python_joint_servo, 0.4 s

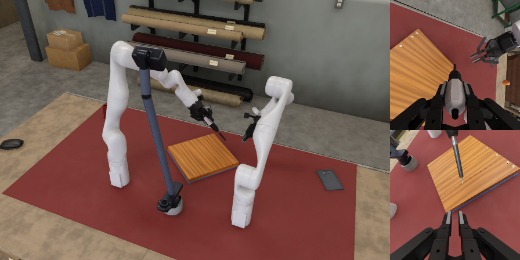R joints -4 50 -1 75 -27 88 118, 498 -221 905, -46 49 -75, 88 34 -32, 12. L joints 35 14 6 116 -55 31 10, 429 -19 1012, 22 -58 -79, 0 -81 59, 29. Camera -997 -499 2074, 74 29 -60, 37 -93 1
right.servo_j([-0.077, 0.877, -0.009, 1.309, -0.463, 1.542, 2.053])
right.gripper.move(0.012)
left.servo_j([0.606, 0.243, 0.112, 2.017, -0.953, 0.544, 0.179])
left.gripper.move(0.029)

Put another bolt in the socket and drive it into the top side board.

right.servo_j([-0.074, 0.840, 0.169, 1.354, -0.498, 1.509, 1.662])
left.servo_j([0.591, 0.178, 0.241, 2.008, -0.614, 0.701, -0.011])
left.gripper.move(0.015)
